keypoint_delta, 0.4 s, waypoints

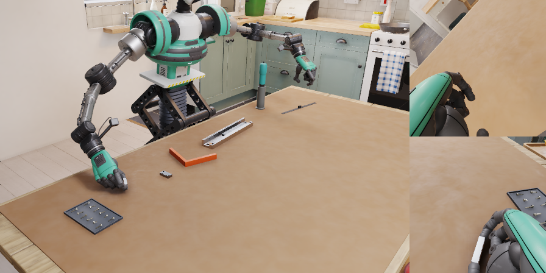R -247 653 1075, 51 85 15, 28 0 -96, 22, tips 16 21 107, 17 71 108, 6 44 63, -10 42 57, -22 42 51. L 473 516 1770, 0 100 0, -56 0 83, 29, tips 16 -17 107, 16 -77 108, 7 -44 74, -10 -40 66, -21 -39 60. Base. Camera 658, 0 41 91, 100 -1 0

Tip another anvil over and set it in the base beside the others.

R515487506468519474459519502t501509497i501491497m500501500r499501499l500500500 L500500500498500504503500497t500500500i500501500m500500500r500500500l500500500 B500500500
